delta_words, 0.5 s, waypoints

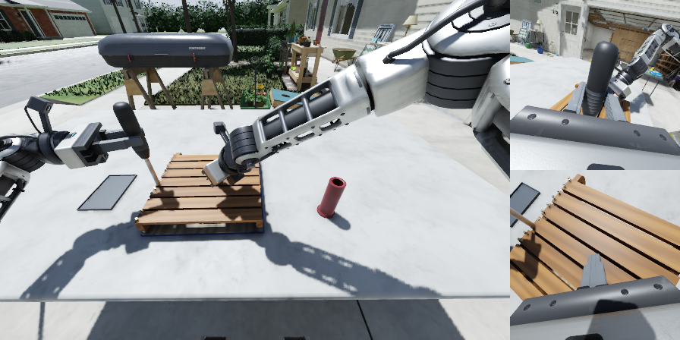R -110 335 370, -46 77 44, 69 -1 73, 0. L -272 196 357, 93 1 36, 36 1 -93, 34. Base. Head 0 40. Camera 404, 0 64 77, 100 0 0

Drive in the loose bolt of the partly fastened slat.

R down 12 tipnear 1 tipright 1 open 1 L up 2 tipnear 1 cw 1 close 10 E501500
